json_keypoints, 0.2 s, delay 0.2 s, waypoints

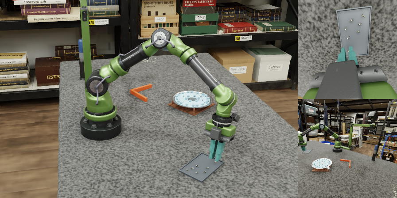R 374 -327 798, -13 -12 -98, -68 73 0, 12. Camera -90 -1337 1534, 19 88 -43, 98 -21 1
{"arm": {"points": [389.8, -312.9, 916.4, 385.0, -338.8, 798.2, 363.1, -315.1, 798.3]}}

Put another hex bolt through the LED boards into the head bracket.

{"arm": {"points": [389.9, -312.6, 913.3, 385.0, -338.8, 795.2, 363.0, -315.2, 795.3]}}
